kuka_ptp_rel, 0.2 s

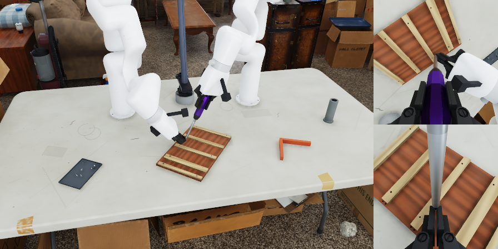R joints 18 7 2 142 68 38 -127, 432 -101 77, 0 61 -79, 100 0 0, 2. L joints 27 -3 9 124 25 48 42, 433 -7 236, 1 -38 -92, 36 -86 36, 27. Camera 1471 -266 861, -81 15 -56, 18 98 0

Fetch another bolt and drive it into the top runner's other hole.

R: GRIP(0.0)
L: PTP_REL {A1 0.11, A2 0.32, A3 -0.11, A4 -0.22, A5 0.12, A6 0.11, A7 -5.20}
L: GRIP(1.5)
